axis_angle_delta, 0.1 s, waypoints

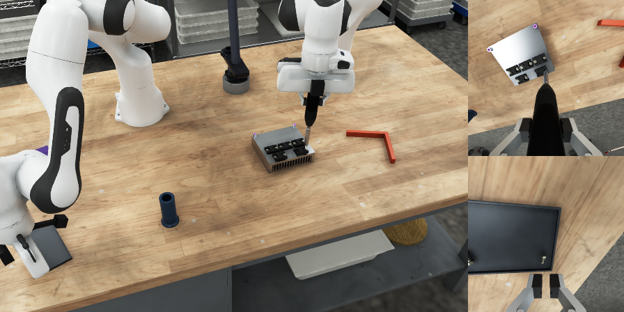R 608 -700 42, 12 6 -99, 90 41 13, 9. L 445 75 224, 7 -3 -100, 34 94 0, 34. Camera 1307 -427 917, -70 22 -68, 30 95 0

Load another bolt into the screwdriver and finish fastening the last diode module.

right position: -0.2 0.1 -1.0; rotation: -0.02 -0.06 -1.00 6.5; gripper: 0.9
left position: 0.0 0.0 -0.2; gripper: 0.0
